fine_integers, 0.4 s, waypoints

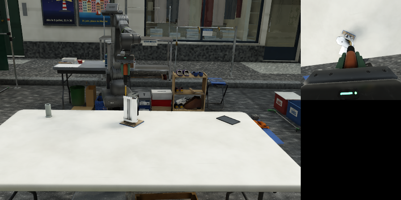R 529 -16 1124, -1 0 -100, -29 -96 0, 29. Base. Camera 2295 -313 1518, -92 25 -31, 25 97 2
52868,-1639,112356,31068,-4533,-171,2941,0,0,0

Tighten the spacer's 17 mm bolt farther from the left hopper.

52889,-1609,113093,31066,-4536,-277,0,4,5,-1
